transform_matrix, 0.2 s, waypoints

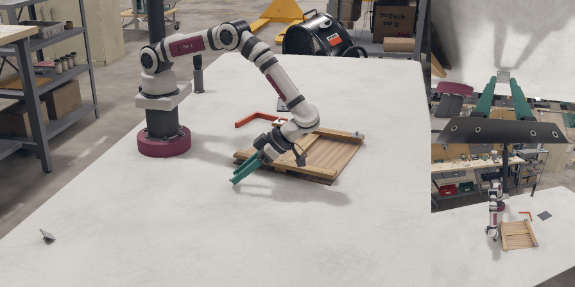R 296 -199 796, -71 -10 -70, 15 -99 -1, 31. Camera 624 -1317 1419, -30 86 -41, 95 31 -4
matrix: 0.688 0.148 -0.710 0.296 0.108 -0.989 -0.101 -0.199 -0.717 -0.007 -0.697 0.796; gripper: 0.031

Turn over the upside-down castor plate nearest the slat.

matrix: 0.611 0.092 -0.786 0.296 0.063 -0.996 -0.067 -0.198 -0.789 -0.009 -0.614 0.793; gripper: 0.000
